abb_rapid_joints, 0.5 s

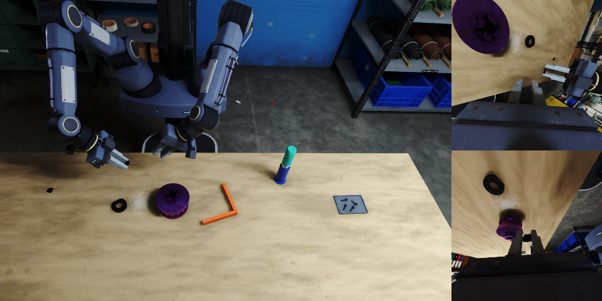R joints 1 38 -9 88 27 59 65, 518 -149 147, 0 60 -80, -100 -1 -2, 18. L joints -22 41 -12 91 37 50 -5, 505 -26 186, 1 -65 -76, 10 -76 64, 20. Torso joints 480. Base. Camera 1146 90 987, -63 10 -77, 6 99 8
T_ROB_R: MoveAbsJ [1.3,38.5,-8.8,88.5,26.6,58.7,65.4], vmax, fine, tool0;
T_ROB_R: g_MoveTo 18.1;
T_ROB_L: MoveAbsJ [-21.6,41.0,-11.7,90.5,36.9,50.1,-5.3], vmax, fine, tool0;
T_ROB_L: g_MoveTo 19.8;
Set_torso [480.4];
Set_base [0.0,0.0,0.0];

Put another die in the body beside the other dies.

T_ROB_R: MoveAbsJ [1.8,41.8,-3.7,91.2,34.0,54.6,63.3], vmax, fine, tool0;
T_ROB_R: g_MoveTo 13.9;
T_ROB_L: MoveAbsJ [-17.8,44.4,-5.5,92.8,41.9,44.5,-16.9], vmax, fine, tool0;
